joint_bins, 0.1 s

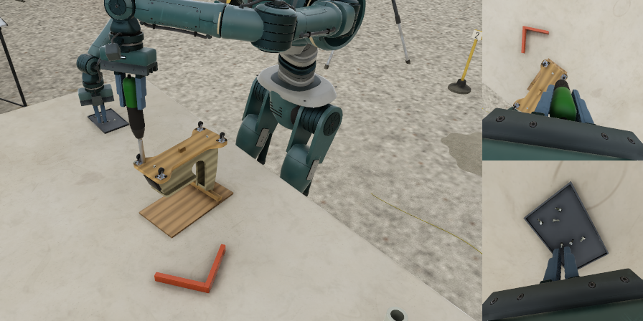R joints 77 48 -115 62 -81 56 123, 508 -405 28, 0 0 -100, -95 32 0, 8. L joints 100 19 -90 64 -91 96 -101, 589 127 351, 12 8 -99, 56 -83 0, 33. Torso joints 448. Base. Camera 899 927 800, -49 -64 -60, -79 61 0

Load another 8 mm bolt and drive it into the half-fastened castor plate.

128 128 128 128 128 128 128 21 128 128 128 128 128 128 128 0 128 128 128 128
